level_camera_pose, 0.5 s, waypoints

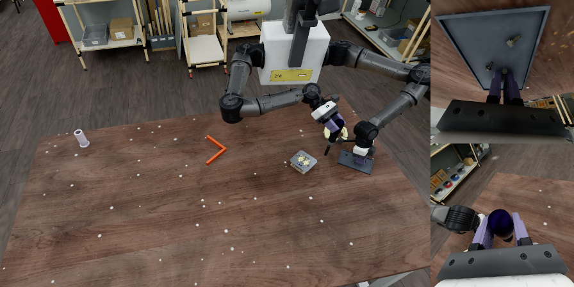R 478 806 793, 59 43 -68, -76 0 -65, 37. L 665 1044 798, 19 97 -18, 69 0 73, 9. Base. Camera 1824, -2 75 66, 100 2 0
R620701448559543432424500435037 L666761450519597482569500573009 B500500500

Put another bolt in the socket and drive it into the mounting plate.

R619701448559543432424501435027 L666761449519597482569500573000 B501500500
